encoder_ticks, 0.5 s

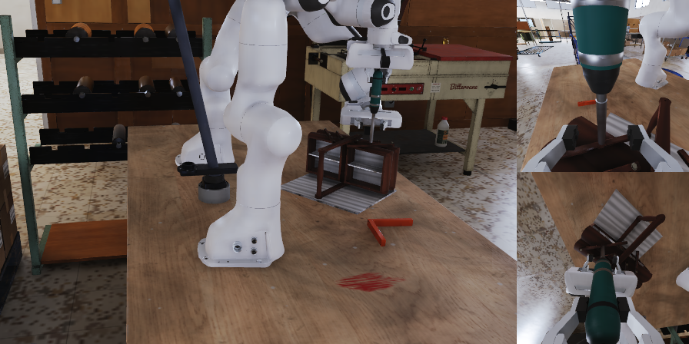R joints 17 0 20 111 0 69 -38, 506 -26 379, 0 0 -100, -97 26 0, 30. L joints 1 26 21 120 80 76 37, 512 -8 223, -34 -93 -14, -94 34 0, 56. Camera -231 -1581 674, 22 91 -34, 98 -22 3
2244,2048,2270,3316,2050,2831,1614,30,2056,2345,2282,3412,2953,2917,2468,56

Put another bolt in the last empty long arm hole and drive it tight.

2245,2051,2270,3324,2048,2822,1615,0,2056,2346,2282,3412,2953,2917,2468,56
